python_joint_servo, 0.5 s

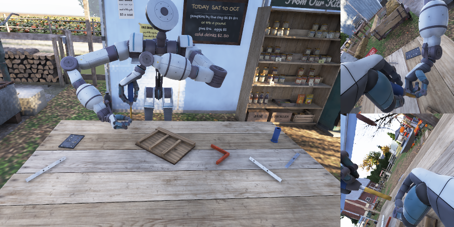R joints 76 70 -99 111 74 35 84, 608 -190 162, 18 98 8, 98 -17 -12, 0, tips 24 50 133, 28 65 135, 9 55 82. L joints 102 18 -75 107 71 -72 7, 607 -197 310, 12 10 -99, -22 97 7, 22, tips 21 -30 153, 34 -73 154, 9 -72 155. Torso joints 479. Base. Camera 1712 -74 750, -90 10 -43, 8 100 5
right.servo_j([1.332, 1.221, -1.735, 1.944, 1.298, 0.614, 1.474])
right.gripper.move(0.000)
right.move_thumb(0.024, 0.050, 0.133)
right.move_index(0.028, 0.065, 0.135)
right.move_middle(0.009, 0.055, 0.082)
left.servo_j([1.772, 0.311, -1.314, 1.870, 1.234, -1.262, 0.124])
left.gripper.move(0.022)
left.move_thumb(0.021, -0.030, 0.153)
left.move_index(0.034, -0.073, 0.154)
left.move_middle(0.009, -0.072, 0.155)
torso.move(0.479)
base.move(0.000, 0.000, 0.000)

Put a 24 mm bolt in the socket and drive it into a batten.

right.servo_j([1.331, 1.221, -1.735, 1.944, 1.298, 0.615, 1.473])
right.move_thumb(0.024, 0.052, 0.132)
right.move_index(0.028, 0.063, 0.135)
left.servo_j([1.763, 0.315, -1.319, 1.875, 1.226, -1.258, 0.124])
left.gripper.move(0.007)
left.move_thumb(0.022, -0.056, 0.146)
left.move_index(0.031, -0.060, 0.148)
left.move_middle(0.008, -0.059, 0.149)
